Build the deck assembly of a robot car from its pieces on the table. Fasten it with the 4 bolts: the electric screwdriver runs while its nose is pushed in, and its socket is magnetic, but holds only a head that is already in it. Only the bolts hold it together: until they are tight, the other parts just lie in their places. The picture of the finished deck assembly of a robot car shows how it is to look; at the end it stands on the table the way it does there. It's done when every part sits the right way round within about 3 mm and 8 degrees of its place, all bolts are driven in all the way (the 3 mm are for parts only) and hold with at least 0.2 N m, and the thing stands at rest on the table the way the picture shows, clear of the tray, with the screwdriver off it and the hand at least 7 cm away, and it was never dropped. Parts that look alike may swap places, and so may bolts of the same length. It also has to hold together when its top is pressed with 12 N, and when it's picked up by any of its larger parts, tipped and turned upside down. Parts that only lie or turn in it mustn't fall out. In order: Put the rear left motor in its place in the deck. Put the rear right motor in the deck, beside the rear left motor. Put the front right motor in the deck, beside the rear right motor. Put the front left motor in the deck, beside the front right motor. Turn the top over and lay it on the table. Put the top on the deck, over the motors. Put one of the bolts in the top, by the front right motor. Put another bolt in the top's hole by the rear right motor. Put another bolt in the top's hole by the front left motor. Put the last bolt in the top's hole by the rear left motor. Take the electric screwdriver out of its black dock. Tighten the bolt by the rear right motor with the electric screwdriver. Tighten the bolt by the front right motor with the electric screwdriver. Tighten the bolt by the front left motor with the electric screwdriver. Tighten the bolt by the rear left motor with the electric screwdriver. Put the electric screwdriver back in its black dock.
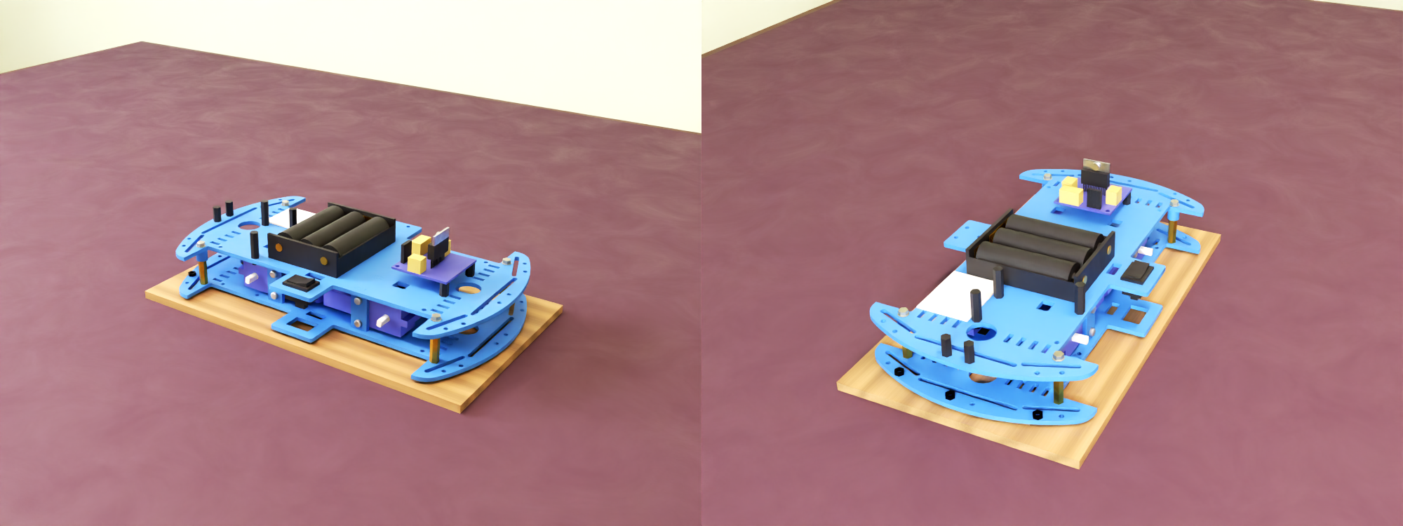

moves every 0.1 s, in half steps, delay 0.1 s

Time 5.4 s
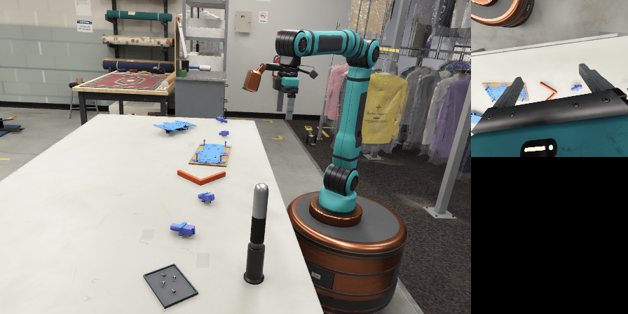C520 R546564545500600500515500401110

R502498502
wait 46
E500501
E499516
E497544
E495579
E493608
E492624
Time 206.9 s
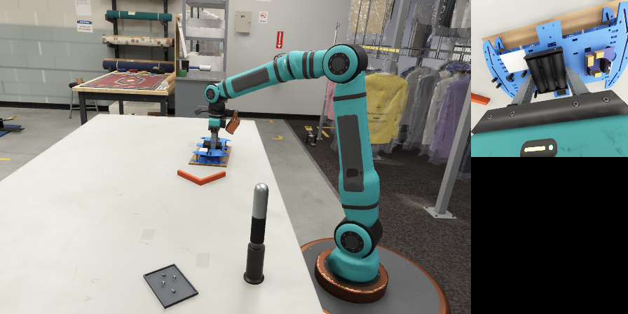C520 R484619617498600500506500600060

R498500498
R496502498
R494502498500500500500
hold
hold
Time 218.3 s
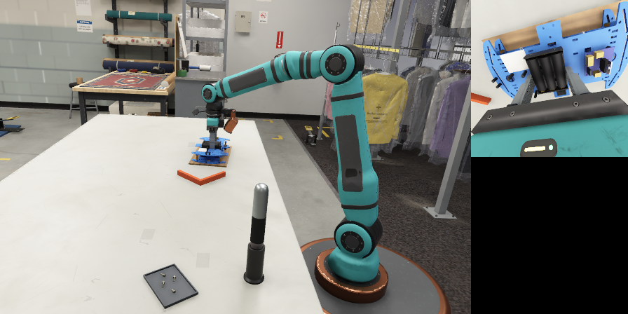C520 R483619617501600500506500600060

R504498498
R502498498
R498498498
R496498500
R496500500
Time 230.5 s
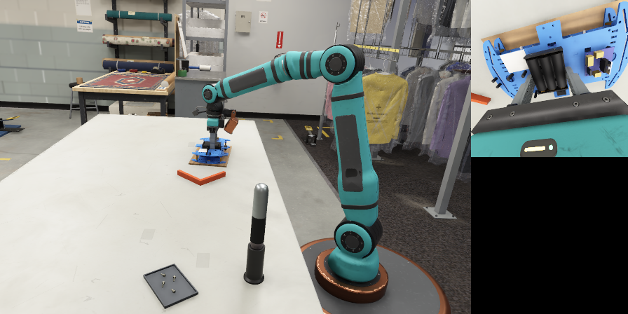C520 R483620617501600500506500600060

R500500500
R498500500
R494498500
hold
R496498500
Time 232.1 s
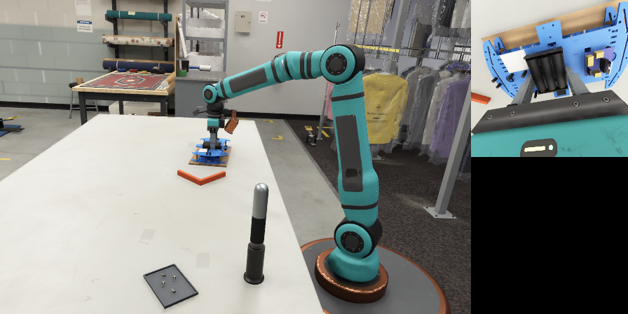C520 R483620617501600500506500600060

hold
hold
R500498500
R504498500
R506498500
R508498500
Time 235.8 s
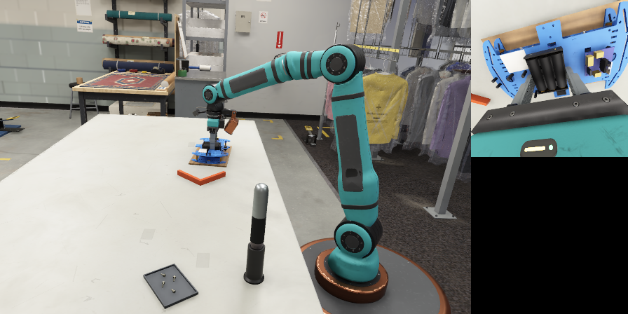C520 R483620617500600500506500600060

hold
hold
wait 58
R502490498
R502478498
R502464492502498500500
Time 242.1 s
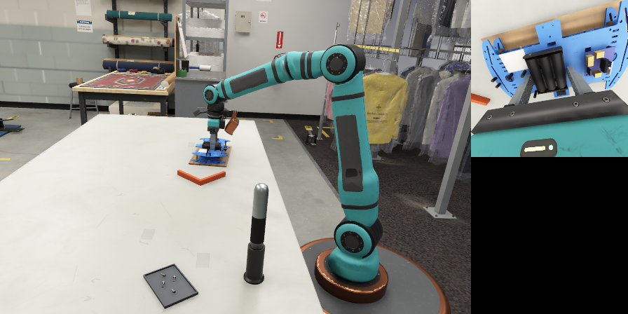C520 R483620617500600499506501600067

R501454482502492500500
R500454464500480500500
R499460444500468500500
R497470426500460502500
R496478410500454500500
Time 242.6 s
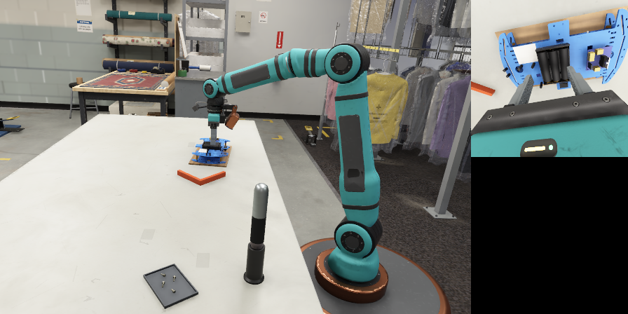C520 R483613612500600500497500600067

R497482399500452500500
R498484393500452500500
R498484387500452502503
R500484381499452502500
R498486378499452502492
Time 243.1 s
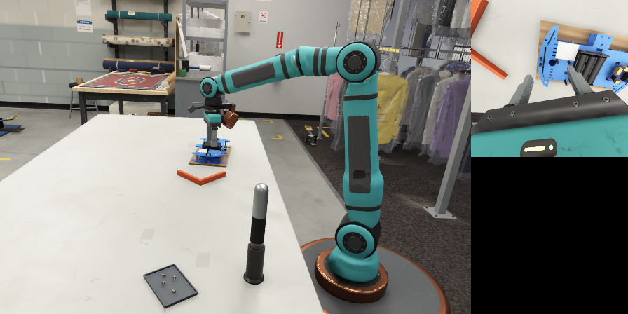C520 R482610593500600500465500594071

R497486374500452500500
R496488371498452499493
R495488368498450499500
R495488366498450499500
R496490364499452502500
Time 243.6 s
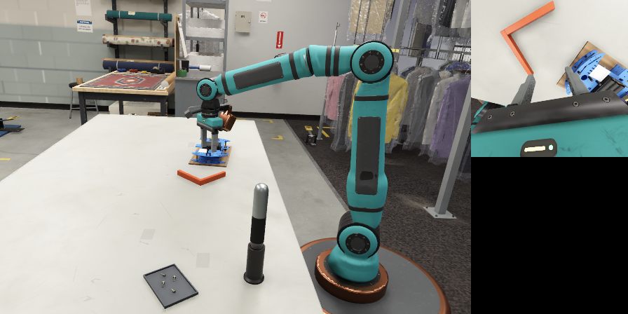C520 R481607568500600500436500577060

R495490361499452501495
R494490360499452501500
R495490358498450501500
R495492358498450501500
R495492357498452501495
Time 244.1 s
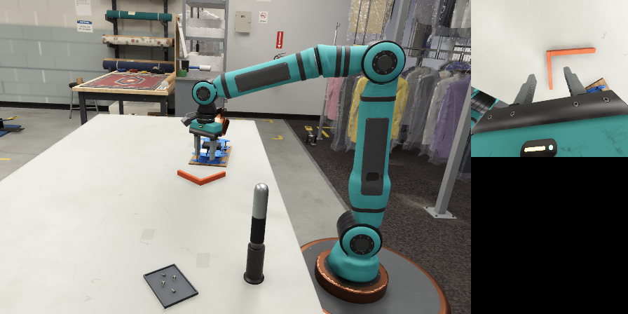C520 R479606540500600500414500551055

R494494358500452500500
R493494358500452500500
R494492358498452501500
R494492359498450499495
R495492356498450498500
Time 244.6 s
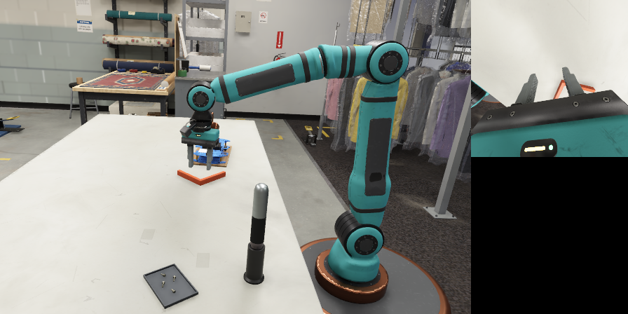C520 R478605512500600501402499519050

R494494356498450500500
R495494354498452500500
R495496356498452500495
R495496357498452500500
R494498357498452500497
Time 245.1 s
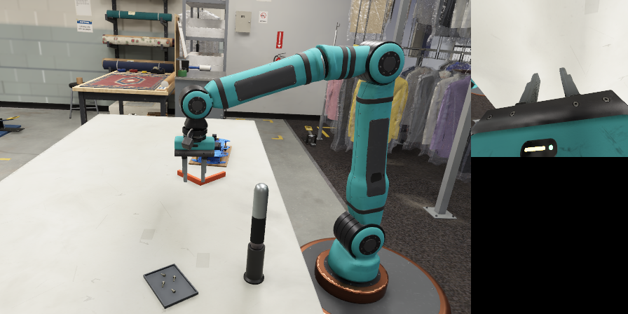C520 R477604483500600501401500485040

R493496359498452500500
R492496360498452501500
R494498363497450501500
R493498365497450501495
R494498367498452499500
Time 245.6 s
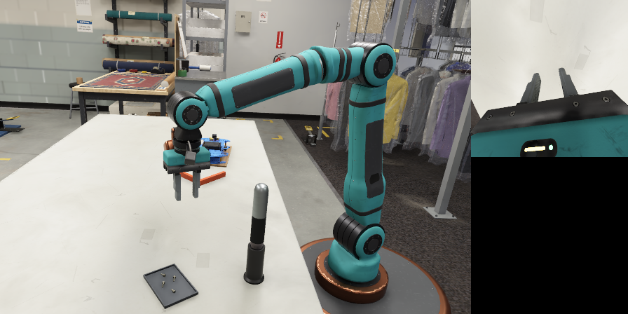C520 R475604455500600501412500452037

R495498371498452499500
R494500374498452499500
R495500378497452500500
R497502383497452500500
R496504391497452500500
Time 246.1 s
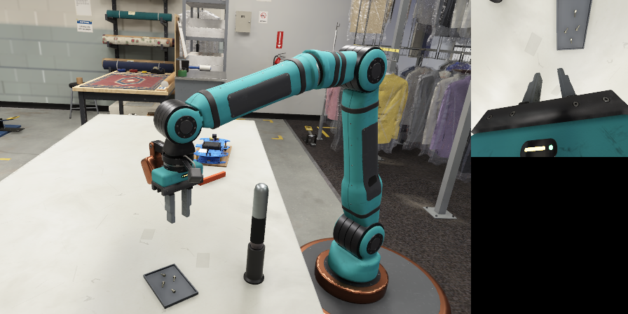C520 R474604429500600501433501426032

R497508398497452500500
R497512413498458501500
R497510432498468501500
R499510453498480501500
R501510473
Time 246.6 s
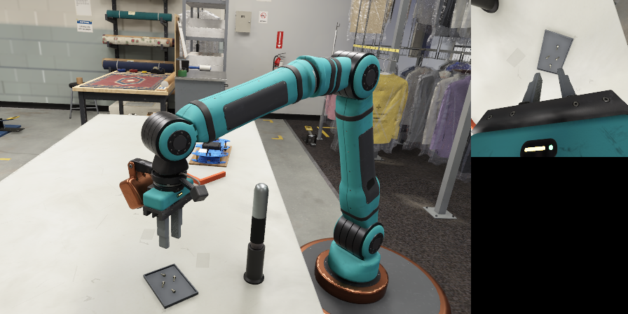C520 R473606409500600501459500409032

R503508486
R501504493500498500500
hold
hold
hold
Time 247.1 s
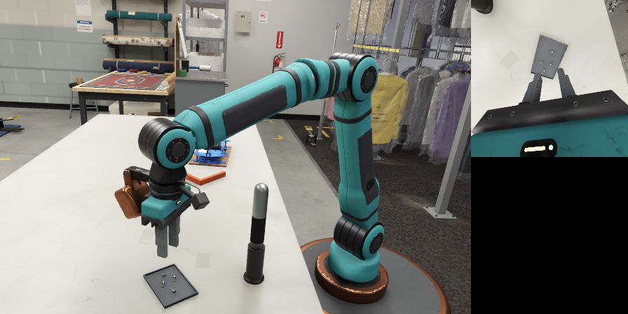C520 R473608405500600500463500407032

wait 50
R501494504500504500500
R501490504498510501500
R500488504497520499500
R500492504497532499500
R498500505497540499500
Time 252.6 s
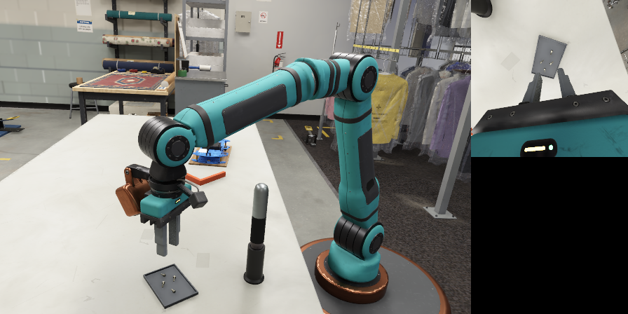C520 R473607405500600499457500410032

R498506505497546499500
R497510506497546499500
R497514507497546499500
R498518507497546500500
R498520507496548498500
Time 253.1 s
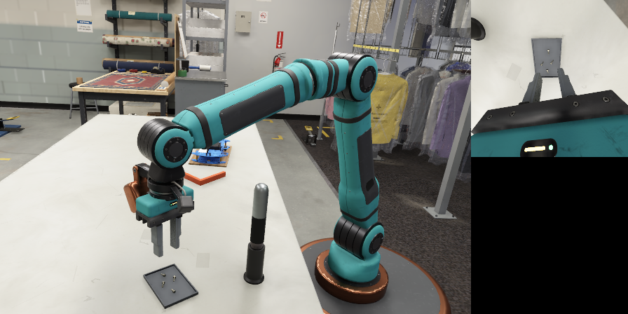C520 R472609406500600497432498427032

R497520506496548499500
R498522506496548499500
R497524508497546498500
R497524508497546498500
R496526507497548498500
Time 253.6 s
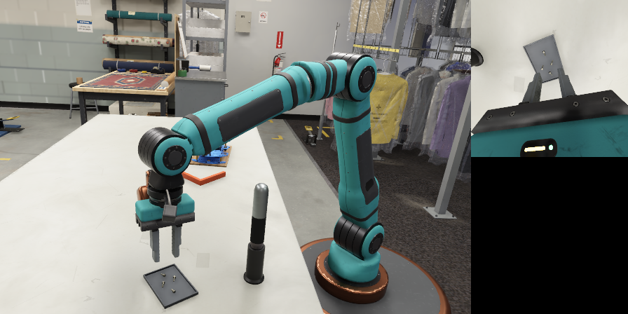C520 R471614407500600495411498454032

R497526505496548498500
R498528506497548497500
R498528506497546497500
R499528506497542497500
R499524504498536498500
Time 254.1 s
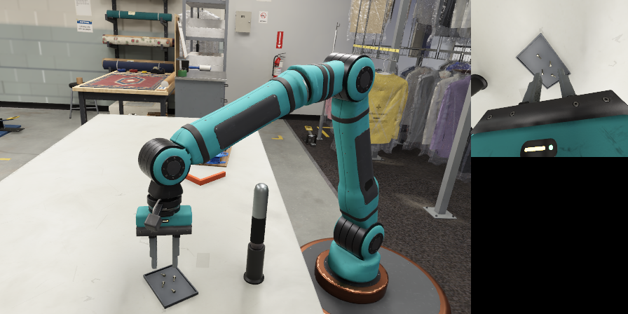C520 R470620408500600492401499485032

R500522504498526498500
R500518504
R500514504500508500500
hold
hold
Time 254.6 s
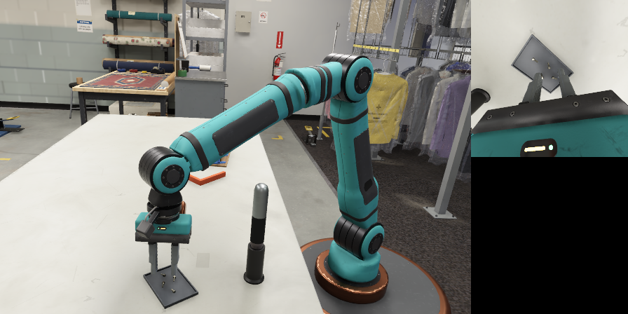C520 R470625408500600491400500500032

hold
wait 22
R502496502500500500484
R502502502500502500500
R502510502498504500493
R502516502
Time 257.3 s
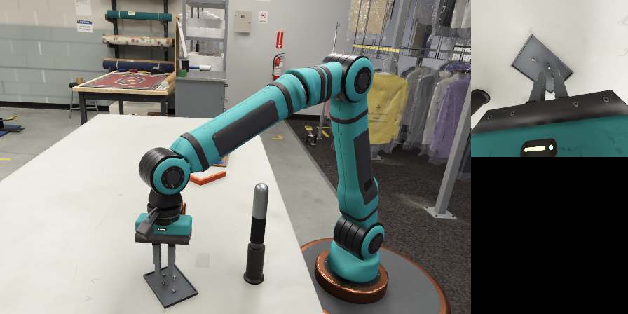C520 R470625408500600492400500500016

R500518502
R500518502
R500516502
R502514502
R502510502
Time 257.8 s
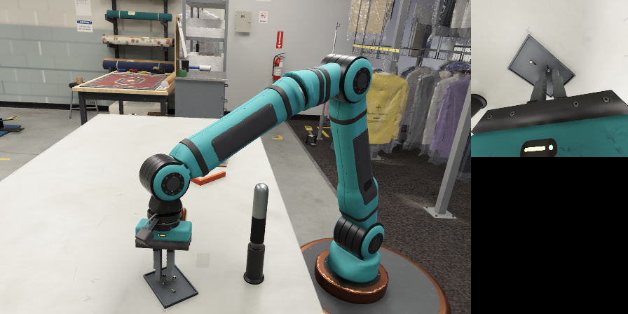C520 R470629408500600491400500502013

hold
hold
hold
R502498502500500500487
hold
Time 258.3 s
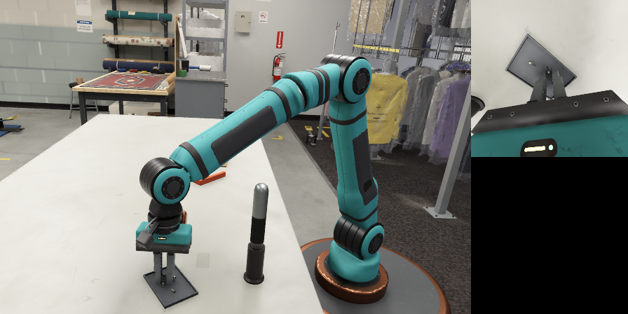C520 R470631408500600491400500502013

hold
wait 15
R500496502
R502488510502502500500
R504480524506502498500
R507472552512504496500
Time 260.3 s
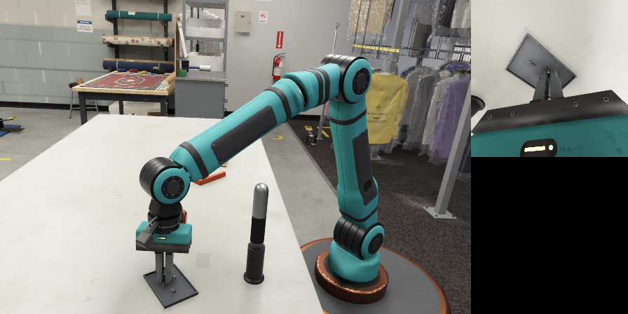C520 R470630409500600492400500502006

R510470580516506494500
R513470608520508491500
R517470627524508491500
R519472639526508493500
R519474645526508492500
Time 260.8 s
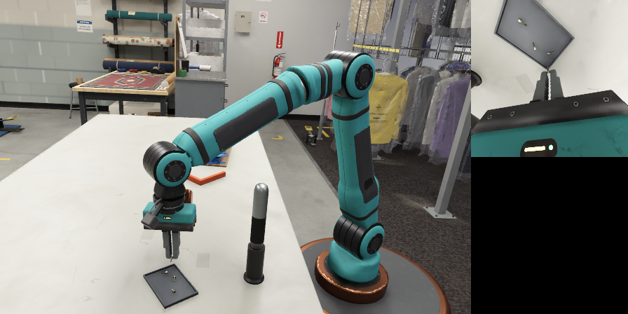C520 R472625427505600503400504507006

R519476647523508492500
R519478649523506492500
R520480651523506494500
R520480651523506493500
R521482651523506493500
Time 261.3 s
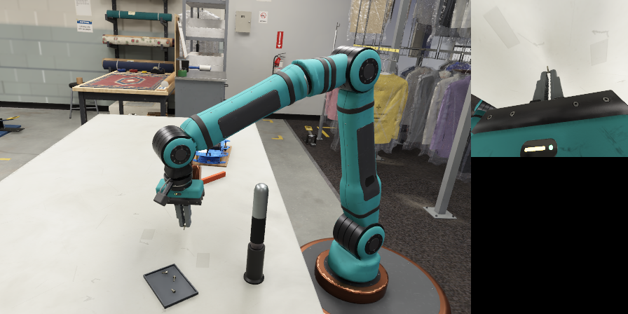C520 R476621456510598518401508513006

R520482649522506495500
R522482648521506495500
R522482648523506494500
R521484649523506494500
R521484649524506496500
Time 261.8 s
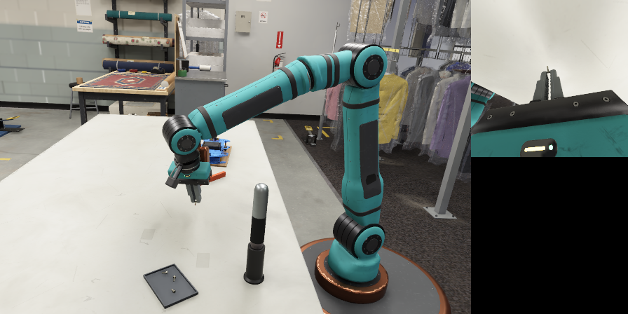C520 R480618485515594532402510519006

R521482649522506496500
R521482649522506496500
R520482647522506497500
R520484647524506497500
R520486648524506496500
